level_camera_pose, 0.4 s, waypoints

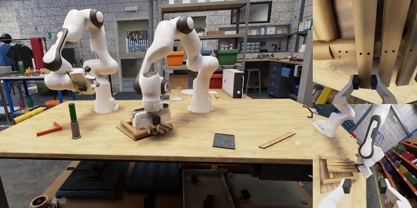R -345 158 1088, 99 1 -10, -7 -71 -70, 50. L -31 385 915, 0 100 0, 86 0 51, 20. Camera 436, -1 26 96, 100 4 0
R414539522599501490493429430050 L492596479500600500586500551020

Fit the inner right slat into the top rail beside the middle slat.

L492597479500600500586500551034
